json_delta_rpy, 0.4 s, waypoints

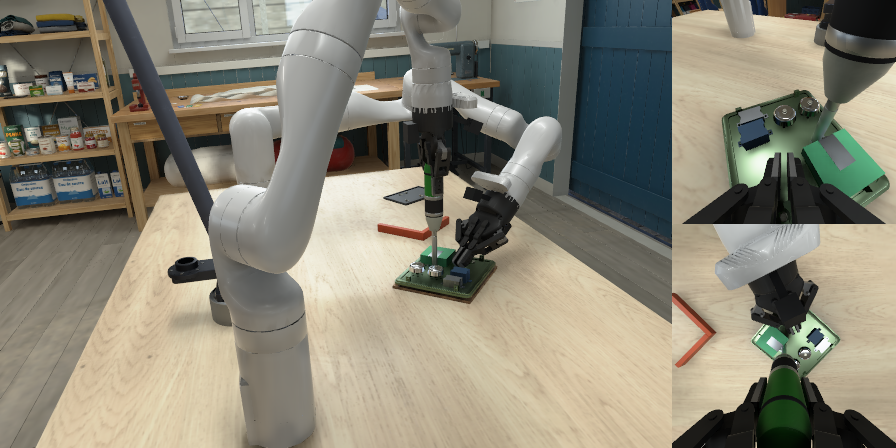R 402 56 960, 1 1 -100, 0 -100 -1, 37. L 460 39 800, -70 -32 -64, -42 91 0, 6. Camera 71 -945 1265, 12 93 -34, 99 -16 -7

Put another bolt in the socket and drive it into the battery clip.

{"right": {"position": {"x": 0.4, "y": 0.2, "z": -4.7}, "rotation": {"roll": 0.0, "pitch": -0.1, "yaw": 0.0}, "grip": 0.33}, "left": {"position": {"x": 0.4, "y": 0.6, "z": -4.9}, "rotation": {"roll": 0.2, "pitch": -0.3, "yaw": 0.2}, "grip": 0.09}}
